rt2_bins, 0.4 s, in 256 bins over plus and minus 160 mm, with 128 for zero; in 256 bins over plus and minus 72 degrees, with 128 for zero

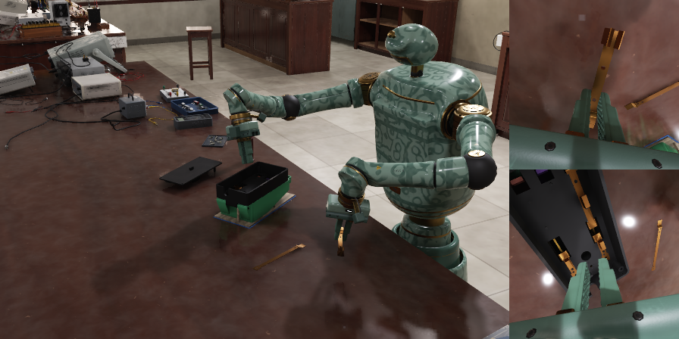R 632 -175 182, 0 38 -93, -37 86 35, 13. L 534 242 84, 1 -24 -97, 86 -49 13, 11. Base. Camera 1328 1400 843, -39 -84 -37, -91 42 -1

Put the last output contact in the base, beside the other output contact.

0 103 130 144 157 136 119 199 123 55 156 89 111 107 255 128 128 128
